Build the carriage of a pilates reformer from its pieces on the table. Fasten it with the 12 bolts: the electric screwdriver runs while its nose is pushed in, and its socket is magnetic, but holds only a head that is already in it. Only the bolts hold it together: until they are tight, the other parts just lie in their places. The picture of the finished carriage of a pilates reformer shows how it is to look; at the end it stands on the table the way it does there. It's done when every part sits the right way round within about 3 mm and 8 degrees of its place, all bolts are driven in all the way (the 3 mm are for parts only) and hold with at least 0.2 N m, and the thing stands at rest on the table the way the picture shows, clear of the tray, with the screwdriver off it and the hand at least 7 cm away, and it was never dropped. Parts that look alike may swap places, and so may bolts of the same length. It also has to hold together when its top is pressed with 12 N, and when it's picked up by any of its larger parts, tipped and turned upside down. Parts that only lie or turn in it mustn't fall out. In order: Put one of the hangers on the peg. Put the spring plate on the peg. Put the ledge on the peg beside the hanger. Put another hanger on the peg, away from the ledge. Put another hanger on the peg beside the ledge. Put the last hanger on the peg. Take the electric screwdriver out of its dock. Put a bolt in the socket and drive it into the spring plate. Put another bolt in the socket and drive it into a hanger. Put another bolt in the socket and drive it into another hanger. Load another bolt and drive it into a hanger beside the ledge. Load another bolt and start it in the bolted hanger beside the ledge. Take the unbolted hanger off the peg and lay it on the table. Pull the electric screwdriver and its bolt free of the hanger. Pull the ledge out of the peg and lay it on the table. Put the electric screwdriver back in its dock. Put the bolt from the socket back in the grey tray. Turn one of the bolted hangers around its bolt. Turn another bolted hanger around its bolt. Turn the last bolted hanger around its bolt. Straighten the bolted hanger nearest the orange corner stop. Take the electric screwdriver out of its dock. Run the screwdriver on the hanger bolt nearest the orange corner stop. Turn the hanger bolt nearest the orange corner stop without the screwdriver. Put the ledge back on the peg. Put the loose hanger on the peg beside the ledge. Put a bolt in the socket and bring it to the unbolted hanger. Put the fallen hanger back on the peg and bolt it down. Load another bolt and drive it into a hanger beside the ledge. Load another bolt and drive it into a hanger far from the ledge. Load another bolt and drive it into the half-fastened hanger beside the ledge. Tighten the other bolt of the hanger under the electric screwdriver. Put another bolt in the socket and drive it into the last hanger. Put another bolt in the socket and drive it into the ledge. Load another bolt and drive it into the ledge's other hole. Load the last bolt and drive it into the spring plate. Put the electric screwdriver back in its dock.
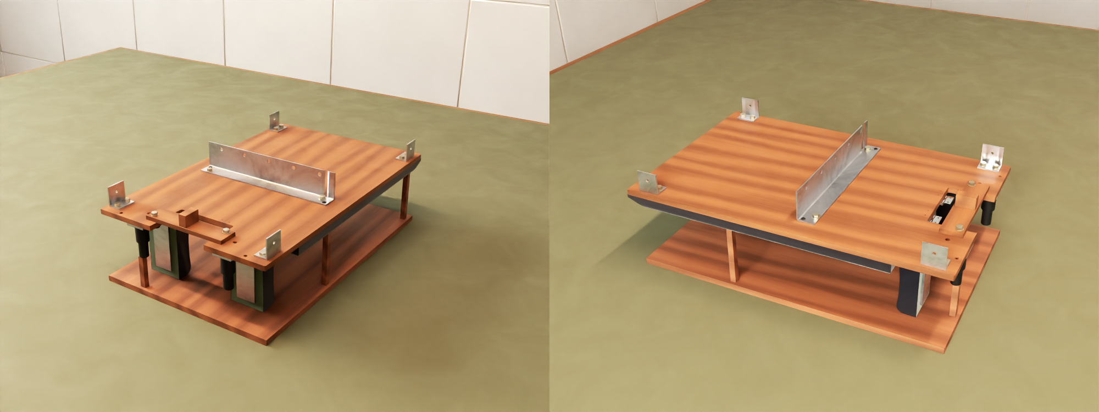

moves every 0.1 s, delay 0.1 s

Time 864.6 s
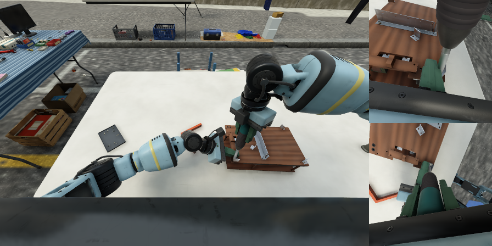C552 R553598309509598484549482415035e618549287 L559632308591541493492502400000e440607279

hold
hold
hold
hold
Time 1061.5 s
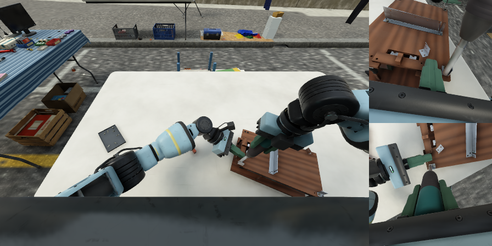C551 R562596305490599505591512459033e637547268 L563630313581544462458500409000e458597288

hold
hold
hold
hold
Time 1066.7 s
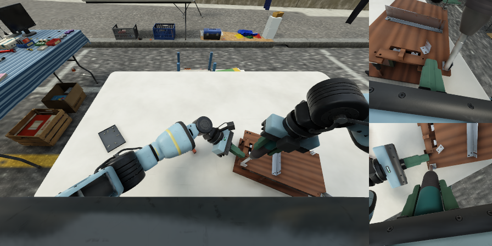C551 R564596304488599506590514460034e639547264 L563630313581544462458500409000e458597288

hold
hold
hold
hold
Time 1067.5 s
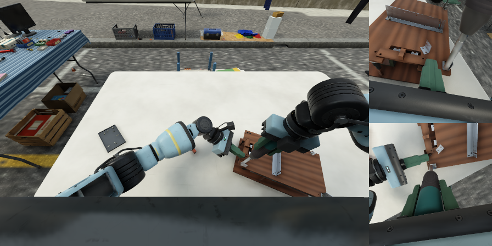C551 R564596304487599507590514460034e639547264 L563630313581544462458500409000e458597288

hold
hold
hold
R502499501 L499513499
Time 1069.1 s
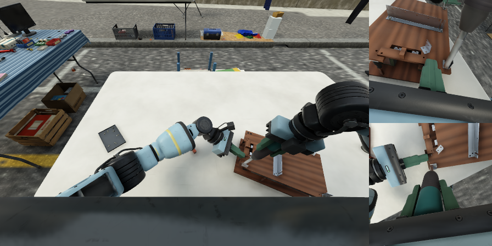C551 R566596303484598508590518460035e642547259 L564630313582544462458500409000e458598288

R505499500504501510500
R506500499505501511500 L499515499
R507500499505500511500
R508500499505500511500
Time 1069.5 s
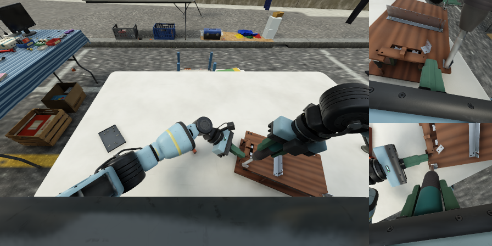C551 R567597302481598509589522461036e643547256 L564630313582543462458500409000e458598288

hold
R505500500504501508500 L499515500
hold
hold
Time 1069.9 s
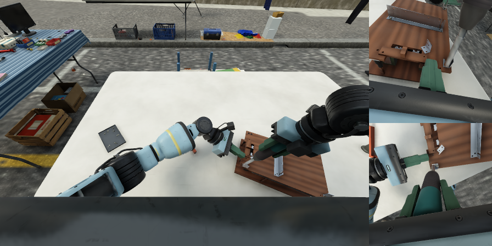C551 R569596302479597510589524460037e644547253 L563633313581545462458499409000e458598288

hold
hold
hold
hold
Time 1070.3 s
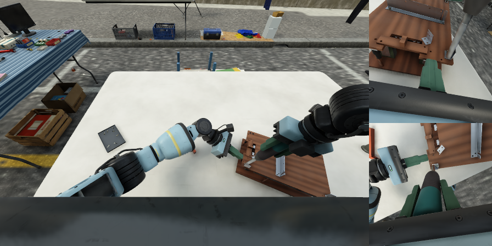C551 R568596302479597510589523460037e644546253 L562633313581546463458500409000e458598287

hold
hold
hold
hold
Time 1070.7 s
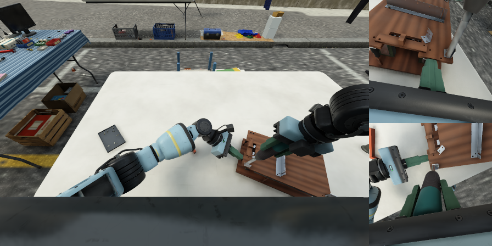C551 R569596302479597511589524461037e644546252 L562633313580547463458499409000e458598287

hold
hold
R498503499502500508500
hold
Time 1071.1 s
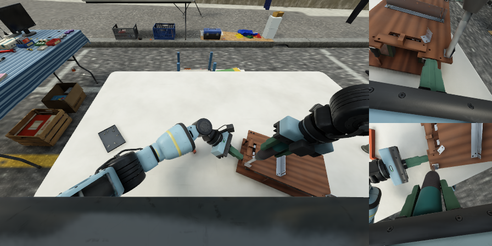C551 R569596302479597511589524460037e644546252 L563633313580547463458500409000e458598287

hold
hold
hold
hold
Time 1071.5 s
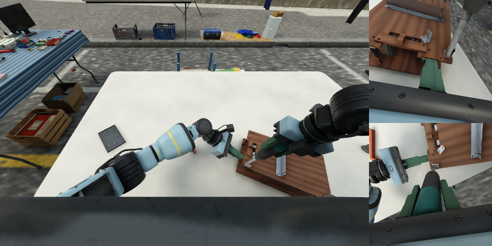C551 R569596302479597511589524460037e644546252 L563633313580547462458500409000e458598287

hold
hold
hold
hold
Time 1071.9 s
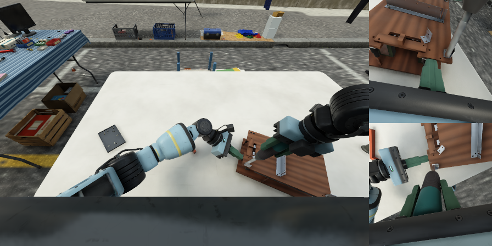C551 R569596302479597511589524460037e644546252 L563633313580547462458500409000e458598287

hold
hold
hold
hold
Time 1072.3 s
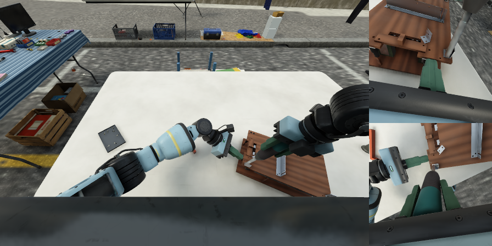C551 R569596302479597511589524460037e644546252 L563633313580547462458499409000e458598287

hold
hold
hold
hold
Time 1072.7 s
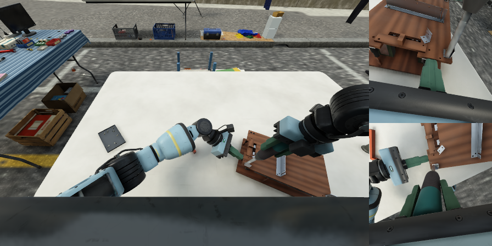C551 R569596302479597511589524460037e644546252 L563633313580547462458499409000e458598287

hold
hold
hold
hold
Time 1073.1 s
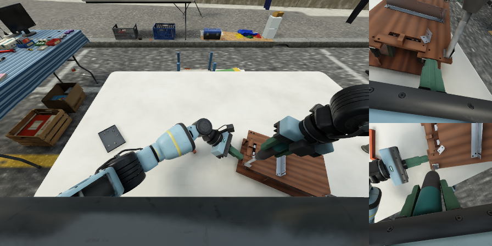C551 R569596302479597512589524460037e644546252 L563633313580547463458499409000e458598287

hold
hold
hold
hold
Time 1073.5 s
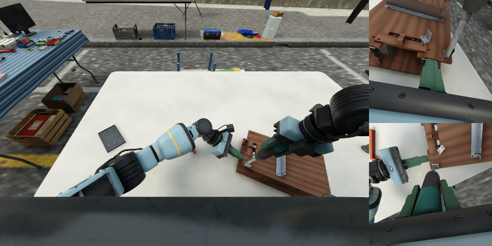C551 R569596302479597511589524460037e644546252 L563633313580546462458499409000e458598287

hold
hold
hold
hold
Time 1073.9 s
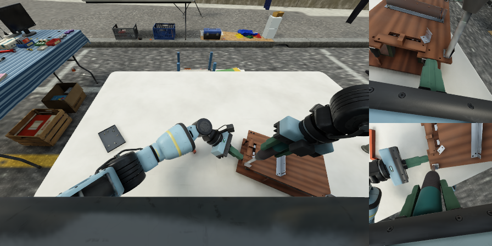C551 R569596302479597511589524460037e644546252 L563633313580546462458500409000e458598287

hold
hold
hold
hold
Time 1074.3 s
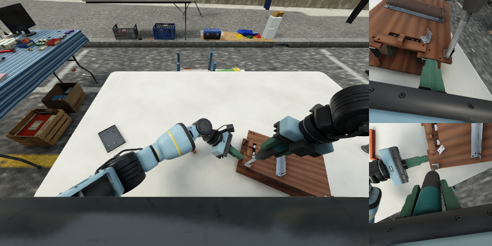C551 R569596302479597512589524460037e644546252 L563633313580547462458499409000e458598287

hold
hold
hold
hold
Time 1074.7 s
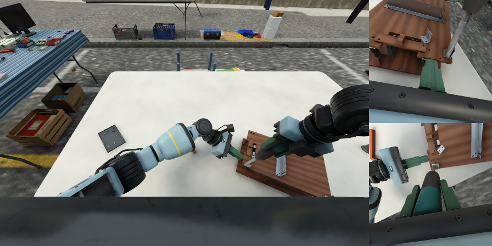C551 R569596302479597512589524460037e644546252 L563633313580547462458499409000e458598287

hold
hold
hold
hold
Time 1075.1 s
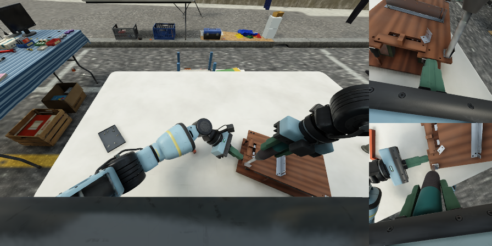C551 R569596302479597512589524460037e644546252 L563633313580547462458499409000e458598287

hold
hold
hold
hold
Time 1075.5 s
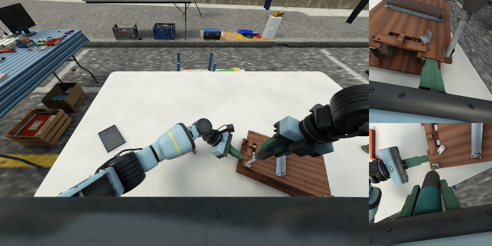C551 R569596302479597511589524460037e644546252 L563633313580547462458499409000e458598287

hold
hold
hold
hold
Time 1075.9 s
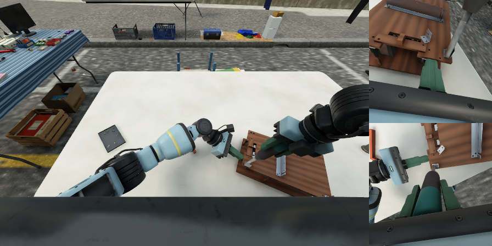C551 R569596302479597511589524461037e644546252 L563633313580547463458499409000e458598287

hold
hold
hold
hold
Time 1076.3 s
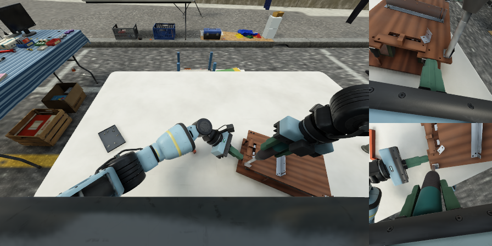C551 R569596302479597511589524460037e644546252 L563633313580546462458499409000e458598287

hold
hold
hold
hold
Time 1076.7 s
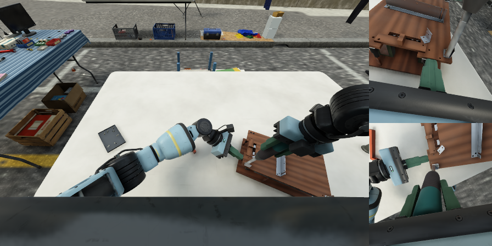C551 R569596302479597511589524460037e644546252 L563633313580547462458499409000e458598287

hold
hold
hold
hold
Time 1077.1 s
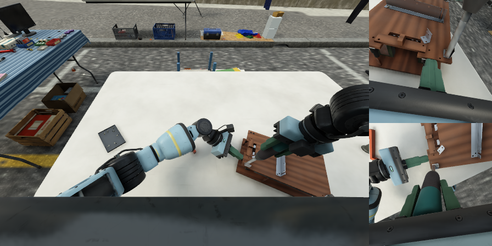C551 R569596302479597511589524460037e644546252 L563633313580547462458499409000e458598287

hold
hold
hold
hold
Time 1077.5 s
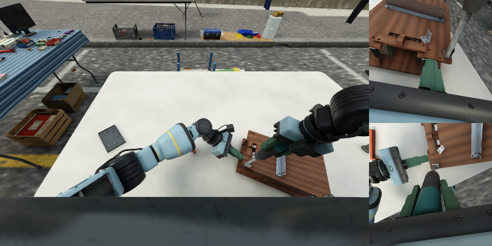C551 R569596302479597511589524460037e644546252 L563633313580547462458499409000e458598287

hold
hold
hold
hold
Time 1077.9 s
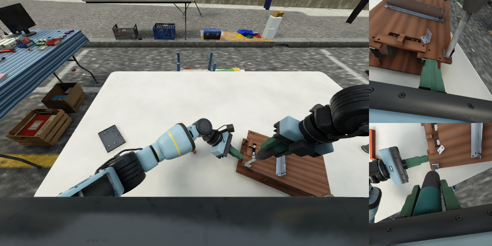C551 R569596302479597512589524460037e644546252 L563633313580547462458499409000e458598287

hold
hold
hold
hold
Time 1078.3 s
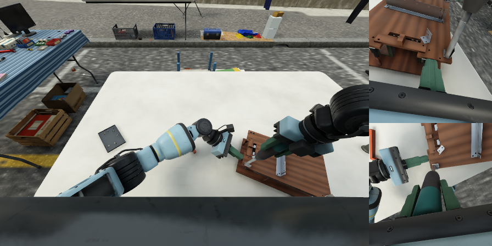C551 R569596302479597512589524460037e644546252 L563633313580547462458499409000e458598287

hold
hold
hold
hold
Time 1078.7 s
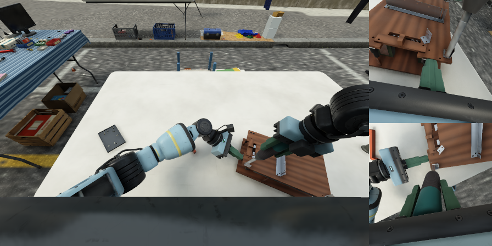C551 R569596302479597512589524460037e644546252 L563633313580547462458499409000e458598287

hold
hold
hold
hold
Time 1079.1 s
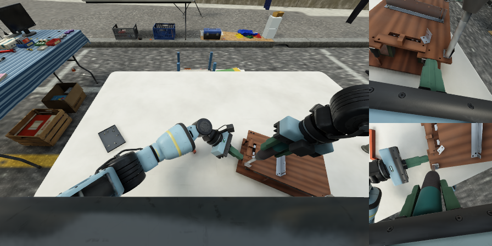C551 R569596302479597512589524460037e644546252 L563633313580547462458499409000e458598287

hold
hold
hold
hold
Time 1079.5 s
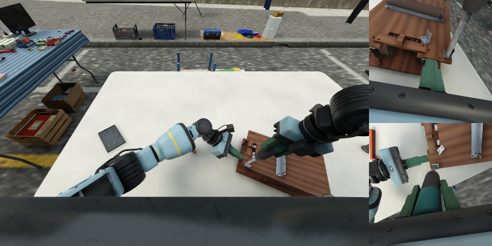C551 R569596302479597512589524460037e644546252 L563633313580547462458499409000e458598287

hold
hold
hold
hold
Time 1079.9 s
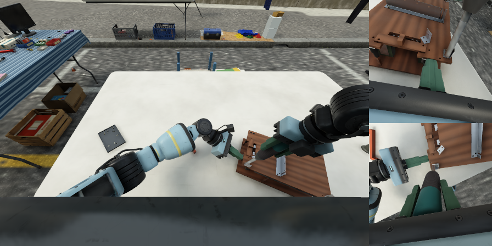C551 R569596302479597512589524460037e644546252 L563633313580547462458499409000e458598287

hold
hold
hold
hold
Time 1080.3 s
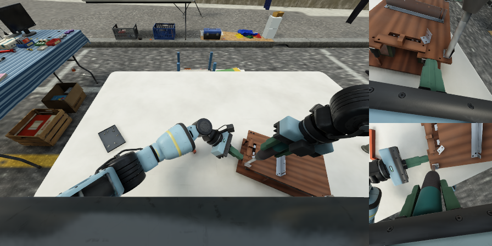C551 R569596302479597512589524460037e644546252 L563633313580546462458499409000e458598287

hold
hold
hold
hold
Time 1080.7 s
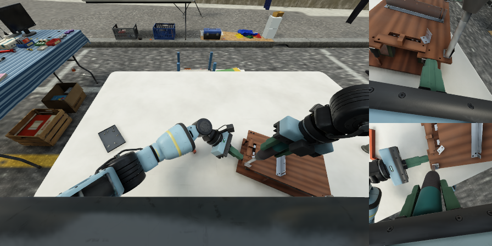C551 R569596302479597512589524460037e644546252 L563633313580547462458499409000e458598287

hold
hold
hold
hold
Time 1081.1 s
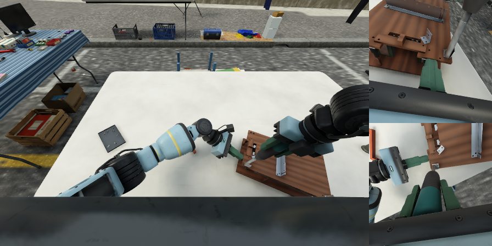C551 R569596302479597511589524460037e644546252 L563633313580546462458499409000e458598287

hold
hold
hold
hold
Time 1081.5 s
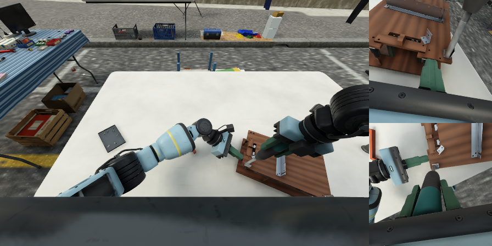C551 R569596302479597512589524460037e644546252 L563633313580547463458499409000e458598287

hold
hold
hold
hold
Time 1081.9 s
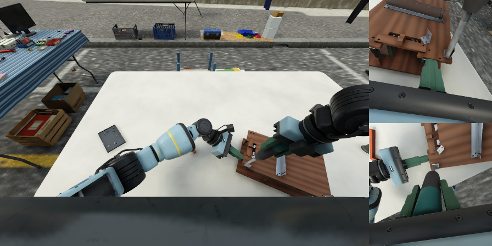C551 R569596302479597511589524460037e644546252 L563633313580547462458499409000e458598287

hold
hold
hold
hold
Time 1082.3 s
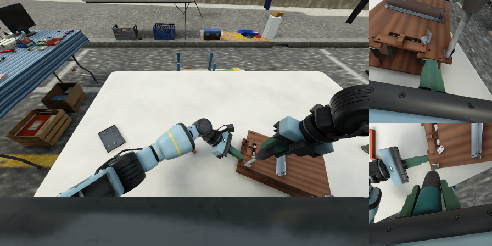C551 R569596302479597512589524460037e644546252 L563633313580546462458499409000e458598287

hold
hold
hold
hold
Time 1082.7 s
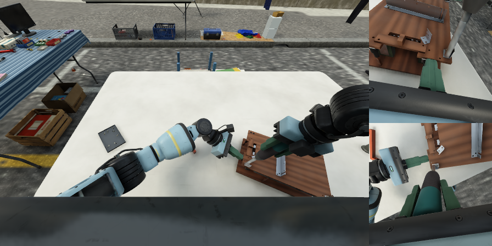C551 R569596302479597512589524460037e644546252 L563633313580546462458499409000e458598287

hold
hold
hold
hold
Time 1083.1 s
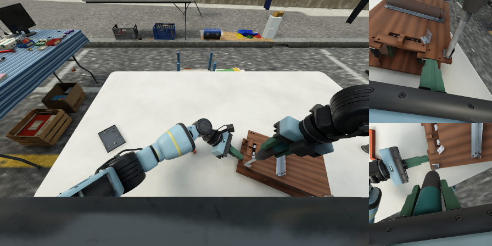C551 R569596302479597512589524460037e644546252 L563633313580546462458499409000e458598287

hold
hold
hold
hold
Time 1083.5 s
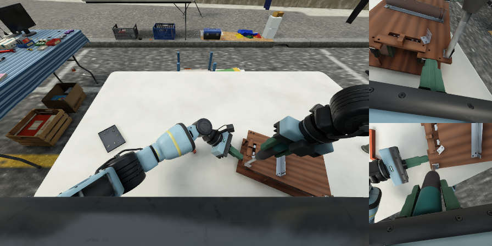C551 R569596302479597512589524460037e644546252 L563633313580547462458499409000e458598287

hold
hold
hold
hold
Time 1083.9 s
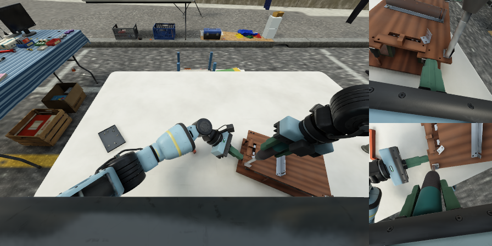C551 R569596302479597512589524460037e644546252 L563633313580546462458499409000e458598287

hold
hold
hold
hold
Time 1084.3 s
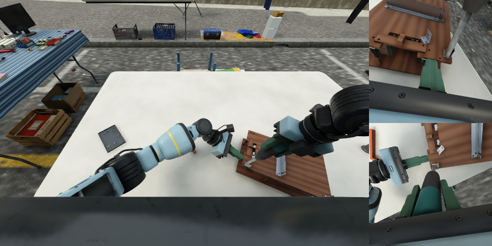C551 R569596302479597512589524460037e644546252 L563633313580547462458499409000e458598287

hold
hold
hold
hold
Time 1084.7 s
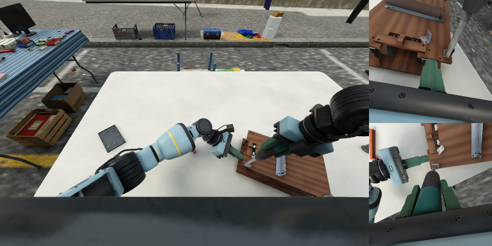C551 R569596302479597512589524460037e644546252 L563633313580547462458499409000e458598287

hold
hold
hold
hold
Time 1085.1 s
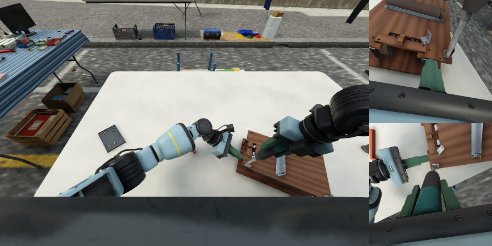C551 R569596302479597512589524460037e644546252 L563633313580546462458499409000e458598287

hold
hold
hold
hold
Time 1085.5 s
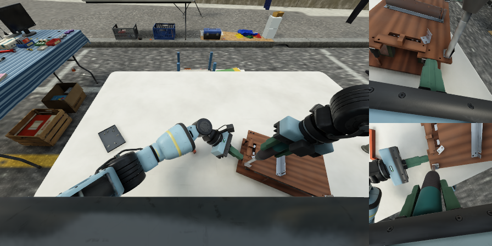C551 R569596302479597512589524460037e644546252 L563633313580547462458499409000e458598287

hold
hold
hold
hold
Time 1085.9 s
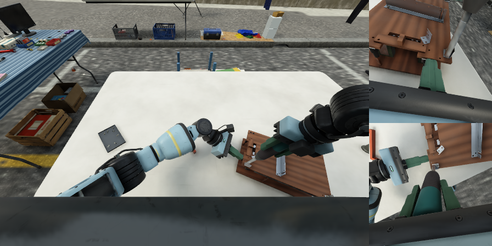C551 R569596302479597512589524460037e644546252 L563633313580547462458499409000e458598287

hold
hold
hold
hold
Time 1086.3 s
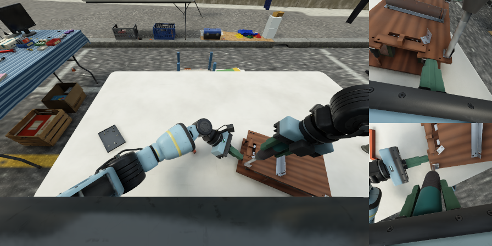C551 R569596302479597512589524460037e644546252 L563633313580547462458499409000e458598287

hold
hold
hold
hold
